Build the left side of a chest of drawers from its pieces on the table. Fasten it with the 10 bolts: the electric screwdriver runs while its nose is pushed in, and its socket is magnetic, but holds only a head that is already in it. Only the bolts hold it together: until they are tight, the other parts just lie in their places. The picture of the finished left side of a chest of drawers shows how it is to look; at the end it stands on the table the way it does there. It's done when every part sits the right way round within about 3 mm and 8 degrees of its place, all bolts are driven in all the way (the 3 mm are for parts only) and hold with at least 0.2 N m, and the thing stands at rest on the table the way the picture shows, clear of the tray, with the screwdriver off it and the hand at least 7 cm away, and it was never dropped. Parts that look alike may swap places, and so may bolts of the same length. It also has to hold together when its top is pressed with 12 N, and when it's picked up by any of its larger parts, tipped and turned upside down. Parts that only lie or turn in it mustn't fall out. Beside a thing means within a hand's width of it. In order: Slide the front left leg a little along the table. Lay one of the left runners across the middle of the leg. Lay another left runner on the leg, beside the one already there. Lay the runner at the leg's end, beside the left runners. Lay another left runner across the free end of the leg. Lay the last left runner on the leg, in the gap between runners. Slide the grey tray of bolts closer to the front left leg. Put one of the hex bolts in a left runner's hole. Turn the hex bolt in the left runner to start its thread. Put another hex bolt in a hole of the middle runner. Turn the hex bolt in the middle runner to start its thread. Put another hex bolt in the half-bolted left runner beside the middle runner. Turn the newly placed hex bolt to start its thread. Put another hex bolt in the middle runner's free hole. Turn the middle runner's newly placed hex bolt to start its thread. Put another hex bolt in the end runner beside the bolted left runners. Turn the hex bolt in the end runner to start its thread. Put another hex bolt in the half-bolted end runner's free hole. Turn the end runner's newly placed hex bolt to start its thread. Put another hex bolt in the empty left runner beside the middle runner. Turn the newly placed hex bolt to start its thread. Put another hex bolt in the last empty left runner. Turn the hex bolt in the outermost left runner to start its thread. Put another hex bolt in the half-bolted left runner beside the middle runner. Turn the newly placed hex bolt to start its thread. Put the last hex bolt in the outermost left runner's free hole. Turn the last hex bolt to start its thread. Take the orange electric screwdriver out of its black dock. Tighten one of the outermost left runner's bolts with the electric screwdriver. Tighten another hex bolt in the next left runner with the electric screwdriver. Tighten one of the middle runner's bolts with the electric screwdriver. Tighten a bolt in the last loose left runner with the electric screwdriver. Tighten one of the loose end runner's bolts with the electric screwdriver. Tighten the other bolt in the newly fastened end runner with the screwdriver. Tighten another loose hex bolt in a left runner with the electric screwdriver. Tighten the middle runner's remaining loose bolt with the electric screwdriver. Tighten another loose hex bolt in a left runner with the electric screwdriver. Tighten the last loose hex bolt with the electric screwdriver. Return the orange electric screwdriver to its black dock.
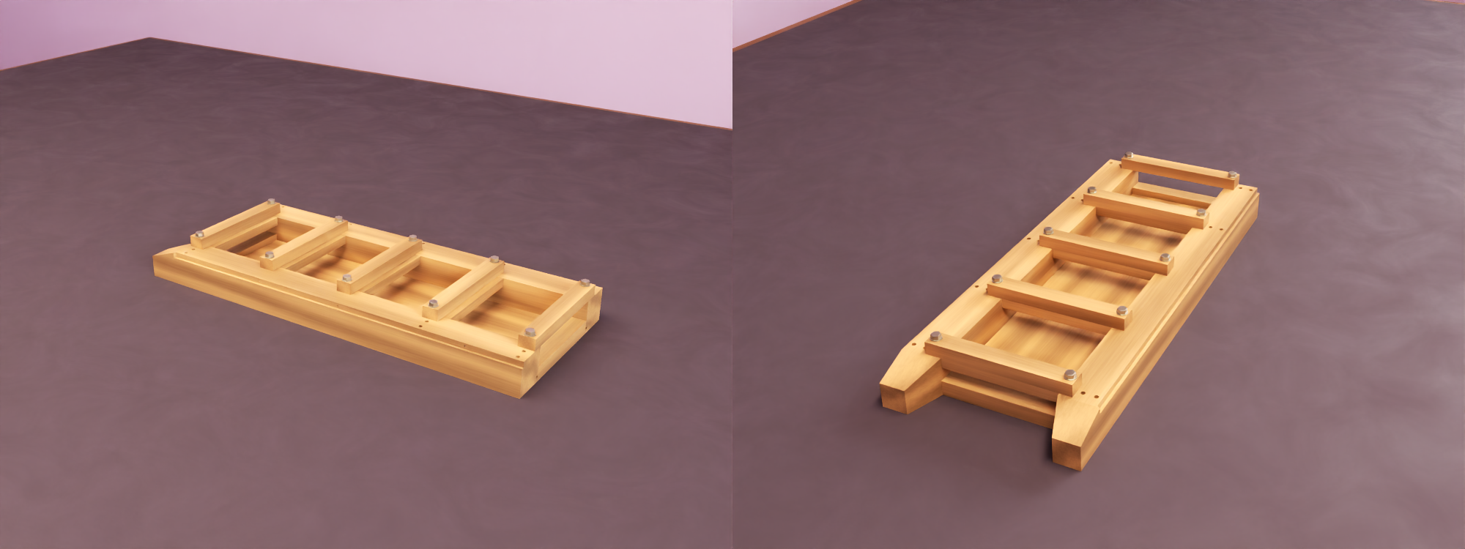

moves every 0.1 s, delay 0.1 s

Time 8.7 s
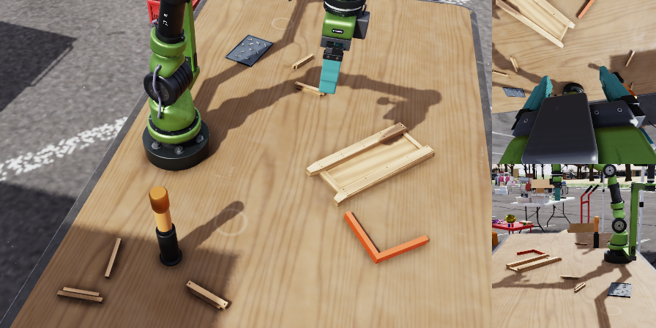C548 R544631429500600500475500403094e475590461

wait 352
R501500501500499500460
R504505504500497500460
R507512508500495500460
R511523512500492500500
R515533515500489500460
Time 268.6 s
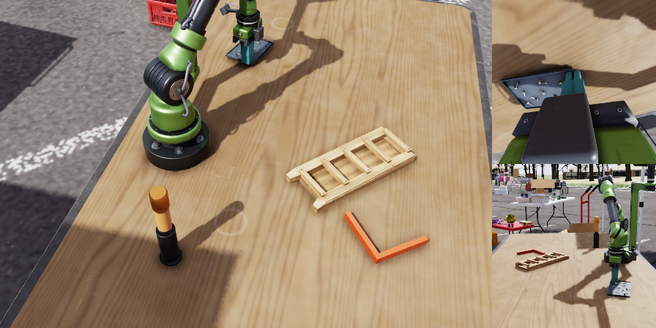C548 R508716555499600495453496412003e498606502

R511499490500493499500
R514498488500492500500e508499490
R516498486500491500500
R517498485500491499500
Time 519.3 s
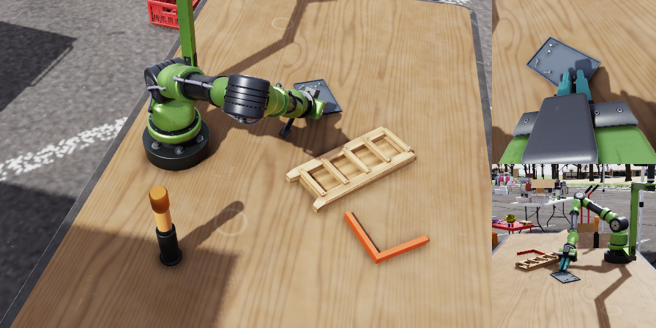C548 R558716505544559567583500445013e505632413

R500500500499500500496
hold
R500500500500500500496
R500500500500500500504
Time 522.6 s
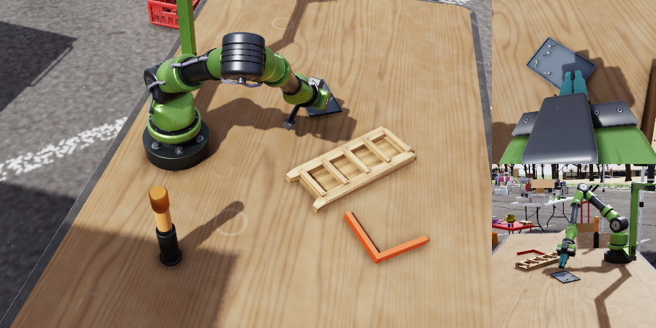C548 R561709503540573556585495447006e502609433

R527488484473496508500
R530492483472495509500
R531495482472496510500
R531498480472496511500
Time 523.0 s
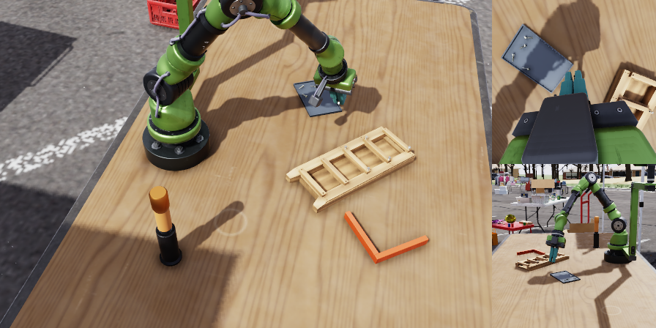C548 R573704496526594524589487457006e505602457

R530501479472495512500
R530503479472495513500
R530504478473494514500
R529506479475495514500
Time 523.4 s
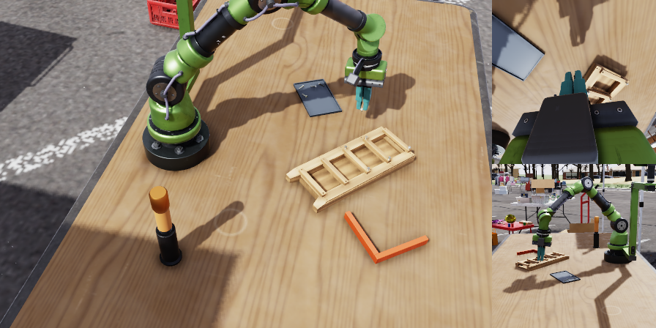C548 R586703487506599485594489469006e520615471

R527507482478496513500
R520508487483496510500
R513509490488497507500
R508508494493499504500
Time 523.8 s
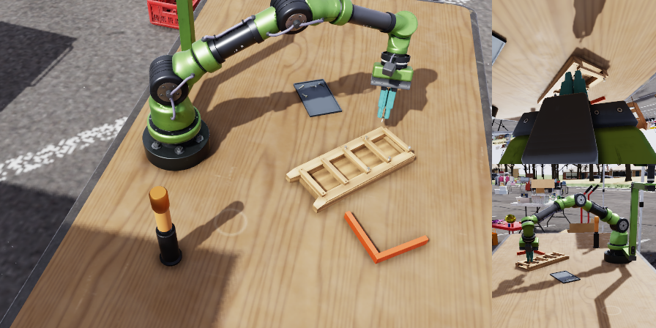C548 R597706481491590458597498477006e531634482

R503507497497500502500
R501504499
hold
R500501500
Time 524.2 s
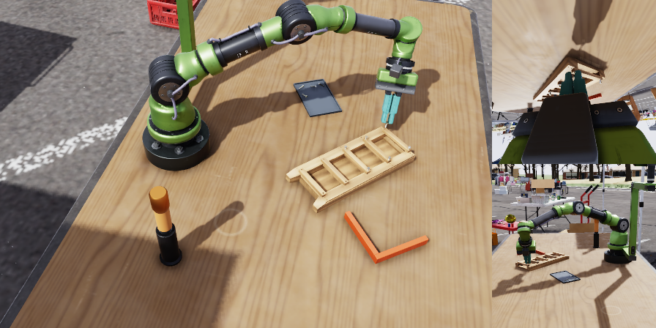C548 R598708479489588454597500477006e532638483

hold
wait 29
R500501500
R500502500
R500503500
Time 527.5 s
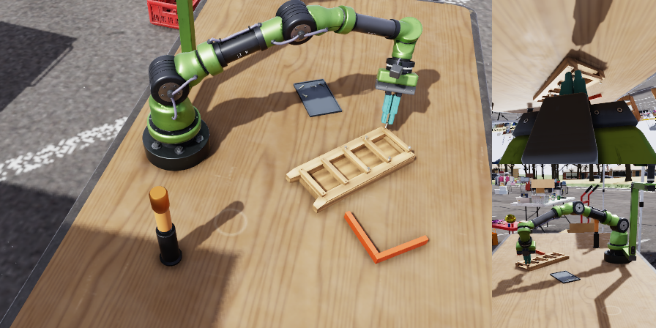C548 R598708479489588454597500477006e532638483

R500503500
R500503500
R500503500
R500503500
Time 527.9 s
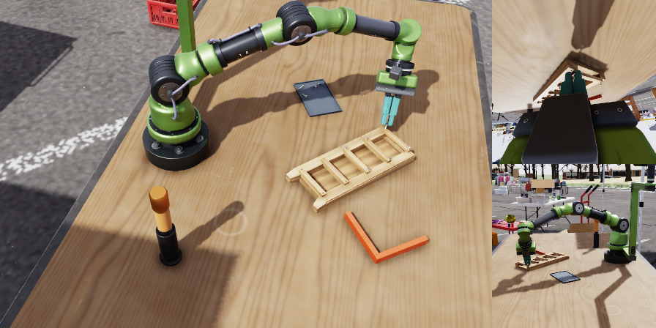C548 R598709479489588454597500477006e533639483

hold
hold
hold
hold
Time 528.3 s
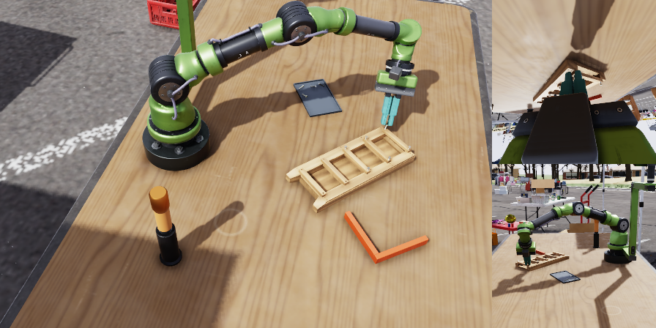C548 R598710479489588453597500477006e533639484

Re499500504
hold
hold
hold
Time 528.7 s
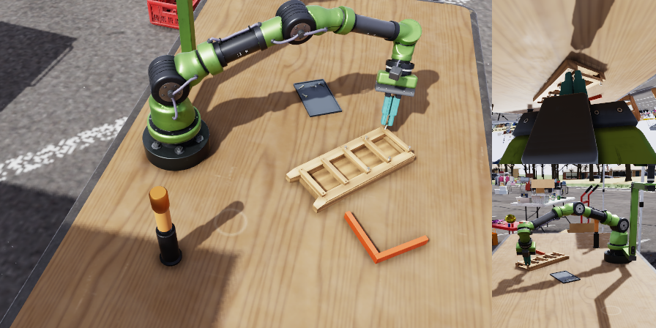C548 R598710479489588454597500477006e532639485

hold
hold
hold
hold
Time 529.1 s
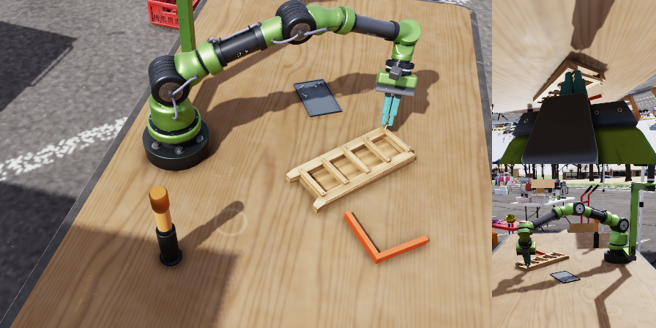C548 R598710479489588453597500477006e532639485

hold
hold
hold
hold
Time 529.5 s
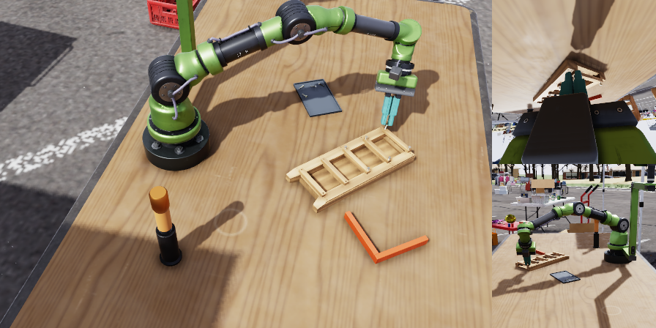C548 R598710479489588453597500477006e532639485

hold
hold
hold
hold
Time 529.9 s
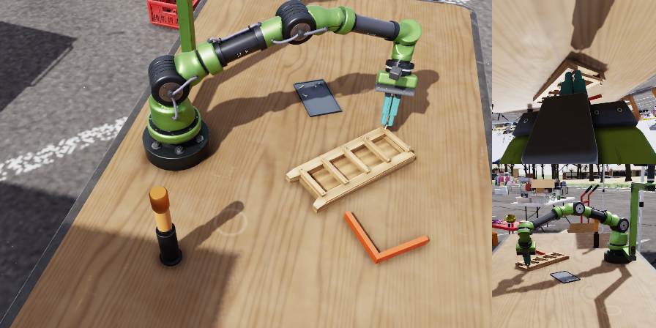C548 R598710479489588453597500477006e532639485

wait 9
R500502500
R500501500
R500500500
R500499500
hold
R501499500
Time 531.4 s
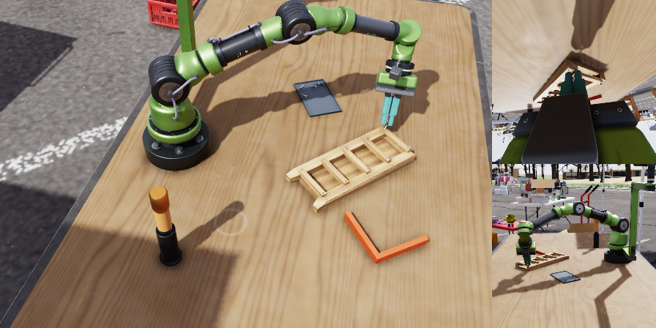C548 R598709479489588454597500477006e532638485

R501500500
R500502500
R500503500
hold
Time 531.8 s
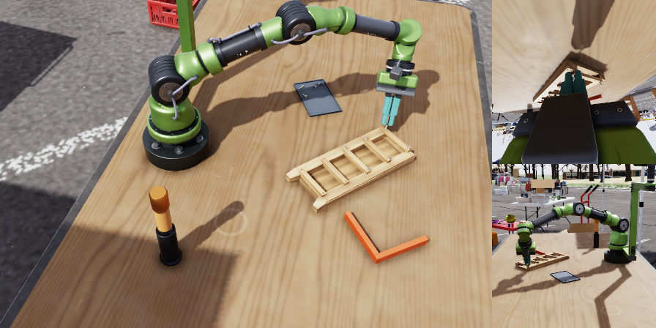C548 R598710479489588454597500477006e532639485

R500501500
R500501500
hold
hold
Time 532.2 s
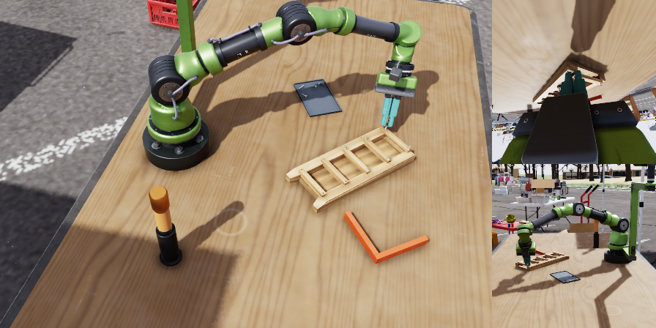C548 R598710479489588454597500477006e533639485

hold
Re498500506
hold
hold
hold
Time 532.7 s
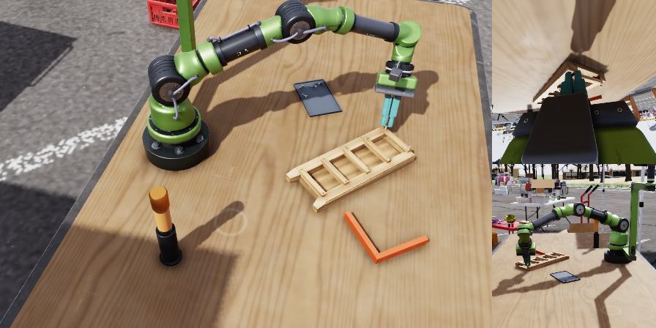C548 R598710479489588454597500477006e532639486

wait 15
R500501500
R499502500
R499503499
R500503500
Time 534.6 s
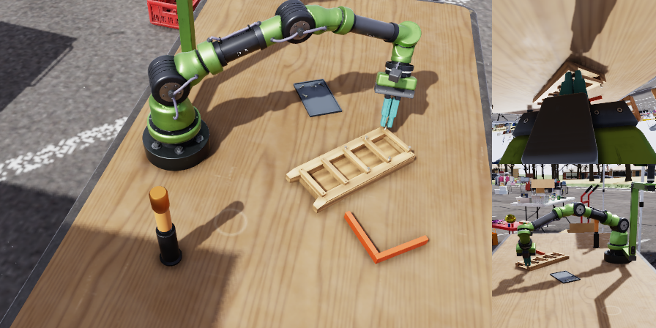C548 R598711479489588454597500477006e532639486

R500503500
R500502500
hold
hold
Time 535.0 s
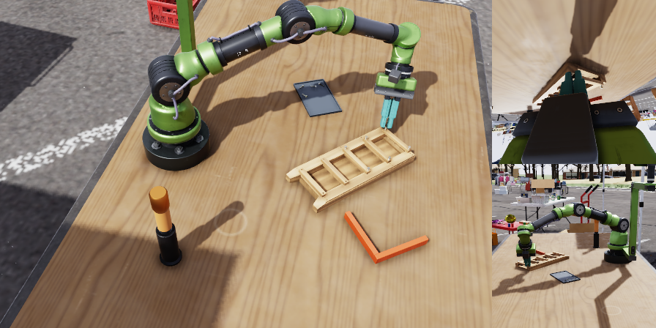C548 R598712479489588454597500477006e532639486

hold
hold
hold
hold
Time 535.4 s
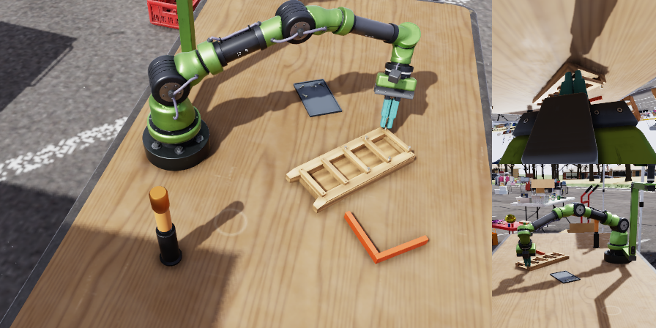C548 R598712479489588454597500477006e532639486

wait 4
R500500500
R500499500
R501499501
R501500501
R500502500
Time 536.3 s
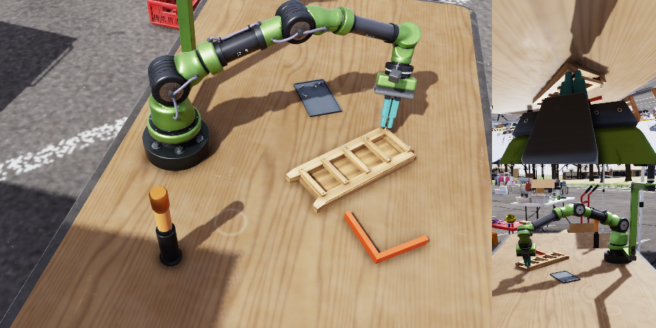C548 R598711479489588454597500477006e532640486

hold
R500502500
hold
hold
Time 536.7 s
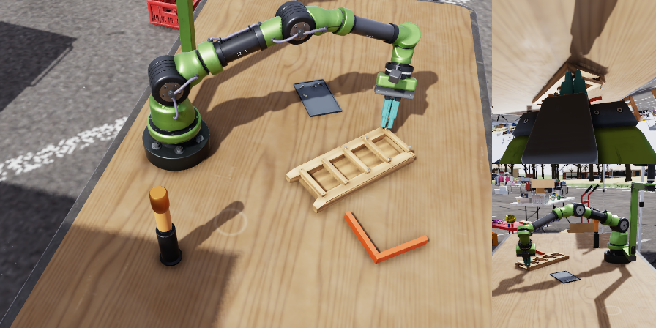C548 R598712479489588454597500477006e532640486

hold
hold
Re499500505
hold
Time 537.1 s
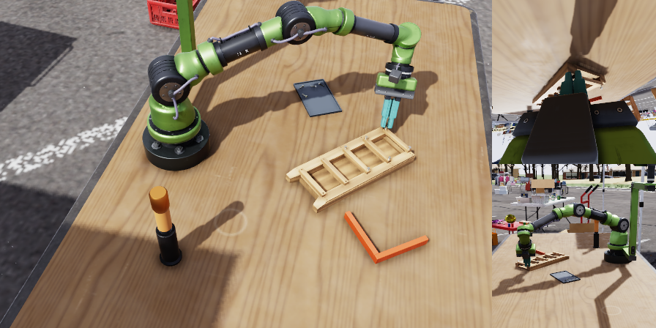C548 R598712479489588454597500477006e532640487

hold
hold
hold
hold
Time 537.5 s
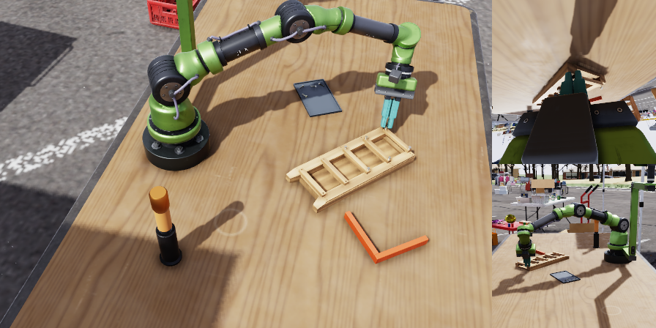C548 R598712479489588454597500477006e532640488

hold
hold
hold
hold
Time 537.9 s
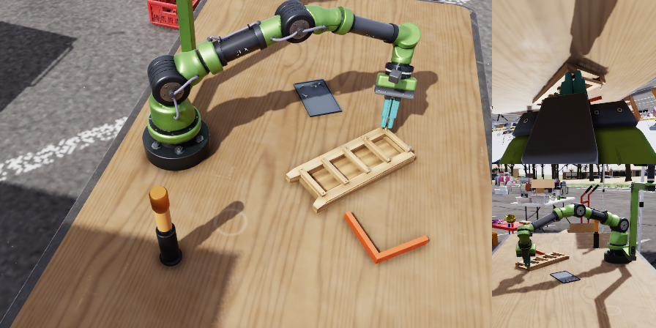C548 R598712479489588454597500477006e532640488

hold
R500502500500500500516
hold
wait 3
R500500500
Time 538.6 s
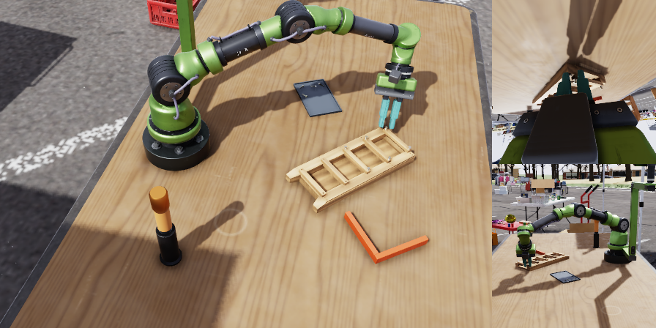C548 R598712479489588453597500477022e532640488

R500499500
R500497500
R500494500
R500491500500499501500
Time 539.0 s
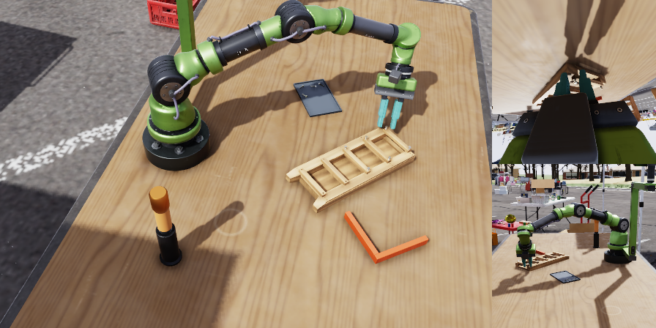C548 R598711479489588454597500477022e532639488

R500489500502496501500
R500490500506488504500
R500492499510479507500
R500496497514470510500
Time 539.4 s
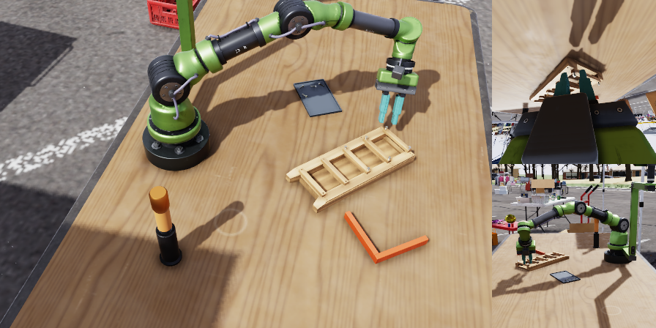C548 R598707479491590458599505490022e530634484

R499499497516462511500
R499500498517458510500
R500499498518457507500
R500499497517457505500
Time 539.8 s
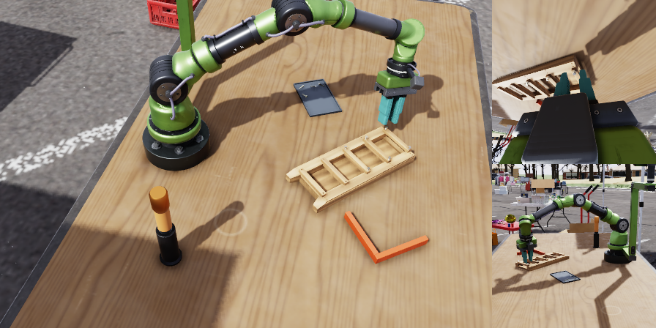C548 R598707478496597477587515548022e528626472

R499499498515459503500
R499501498512466501500
R500501498509476500500
R500502499505487500500
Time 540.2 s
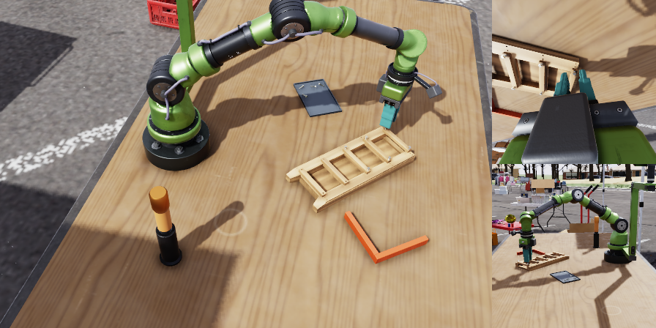C548 R598707477500600497547503588022e526623461

R500502500
hold
R500500500500500500500
hold
hold
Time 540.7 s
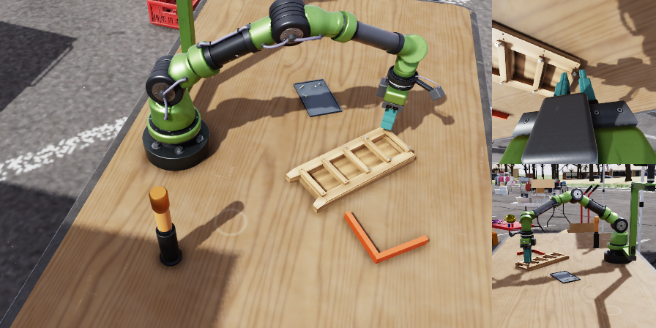C548 R598707477500600500540500591022e526624460

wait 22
R500503501
R501506501
R500507501
R500506500
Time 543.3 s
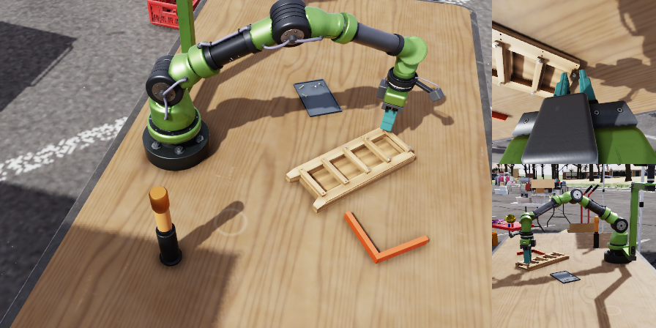C548 R598709477500600500540500591022e527624461

R500505500
R500503499
hold
R500501500
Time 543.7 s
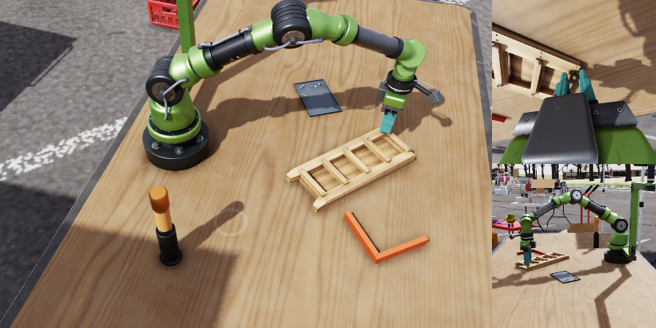C548 R598710477500600500540500591022e527625460

R500501500500500500494
R500500500
hold
hold
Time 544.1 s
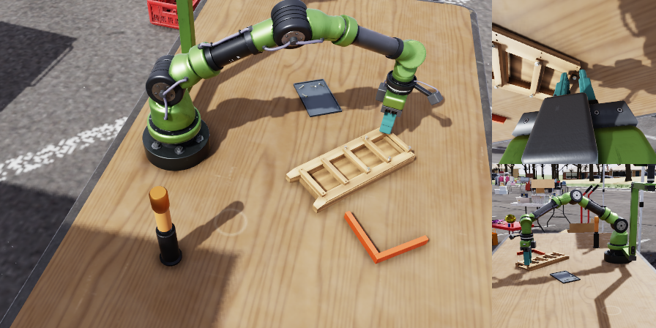C548 R598711477500600500540500591016e527625460

R500500500500500500494
hold
R500500500500500500497
hold
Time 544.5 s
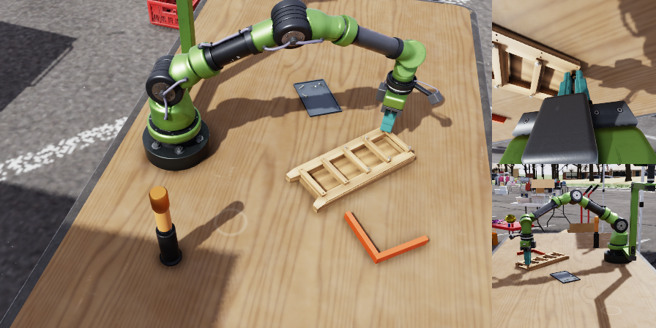C548 R598711477500600500540500591007e527625460

R500500500500500500497
hold
hold
R499501501500500500504
hold
